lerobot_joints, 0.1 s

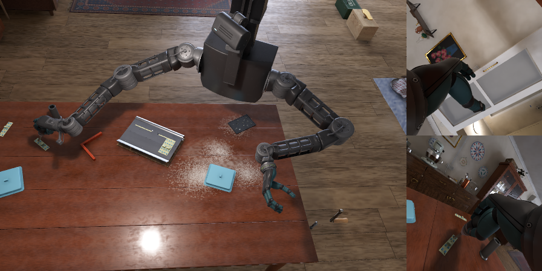R joints 59 56 -63 45 6 -73 95, 567 -801 166, 0 -53 -85, 3 -85 53, 26, tips 15 28 123, 20 66 125, 4 71 124, -12 65 122. L joints 80 67 -92 125 -10 -86 7, 577 390 352, 42 91 0, -91 42 0, 75, tips 15 -2 125, 21 -92 126, 4 -92 125, -12 -92 122. Torso joints 413. Base. Camera 1176 179 1419, -58 -15 -80, -35 93 8
{"right_j1.pos": 58.9, "right_j2.pos": 55.6, "right_j3.pos": -62.7, "right_j4.pos": 45.0, "right_j5.pos": 6.0, "right_j6.pos": -72.7, "right_j7.pos": 94.7, "right_grip.pos": 27, "right_thumb_x.pos": 15.1, "right_thumb_y.pos": 28.0, "right_thumb_z.pos": 123.3, "right_index_x.pos": 20.4, "right_index_y.pos": 66.4, "right_index_z.pos": 125.0, "right_middle_x.pos": 3.9, "right_middle_y.pos": 70.7, "right_middle_z.pos": 123.9, "right_ring_x.pos": -12.2, "right_ring_y.pos": 64.7, "right_ring_z.pos": 121.8, "left_j1.pos": 79.8, "left_j2.pos": 67.4, "left_j3.pos": -92.3, "left_j4.pos": 124.6, "left_j5.pos": -10.4, "left_j6.pos": -85.9, "left_j7.pos": 7.5, "left_grip.pos": 78, "left_thumb_x.pos": 14.6, "left_thumb_y.pos": -2.1, "left_thumb_z.pos": 124.7, "left_index_x.pos": 21.3, "left_index_y.pos": -91.8, "left_index_z.pos": 125.8, "left_middle_x.pos": 4.1, "left_middle_y.pos": -91.8, "left_middle_z.pos": 125.2, "left_ring_x.pos": -12.4, "left_ring_y.pos": -92.0, "left_ring_z.pos": 121.5, "t1.pos": 413.1, "forward.pos": 0.0, "left.pos": 0.0, "turn_left.pos": 0.0}

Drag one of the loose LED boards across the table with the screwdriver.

{"right_j1.pos": 58.4, "right_j2.pos": 54.7, "right_j3.pos": -62.7, "right_j4.pos": 43.8, "right_j5.pos": 5.6, "right_j6.pos": -72.1, "right_j7.pos": 95.5, "right_grip.pos": 11, "right_thumb_x.pos": 19.1, "right_thumb_y.pos": 61.0, "right_thumb_z.pos": 109.3, "right_index_x.pos": 19.8, "right_index_y.pos": 45.9, "right_index_z.pos": 117.8, "right_middle_x.pos": 5.1, "right_middle_y.pos": 57.9, "right_middle_z.pos": 118.8, "right_ring_x.pos": -12.2, "right_ring_y.pos": 64.7, "right_ring_z.pos": 121.8, "left_j1.pos": 79.8, "left_j2.pos": 67.3, "left_j3.pos": -92.3, "left_j4.pos": 124.6, "left_j5.pos": -10.5, "left_j6.pos": -85.9, "left_j7.pos": 7.5, "left_grip.pos": 78, "left_thumb_x.pos": 14.6, "left_thumb_y.pos": -1.9, "left_thumb_z.pos": 124.6, "left_index_x.pos": 21.3, "left_index_y.pos": -92.0, "left_index_z.pos": 125.8, "left_middle_x.pos": 4.1, "left_middle_y.pos": -91.7, "left_middle_z.pos": 125.3, "left_ring_x.pos": -12.3, "left_ring_y.pos": -92.1, "left_ring_z.pos": 121.5, "t1.pos": 413.3, "forward.pos": 0.0, "left.pos": 0.0, "turn_left.pos": 0.0}
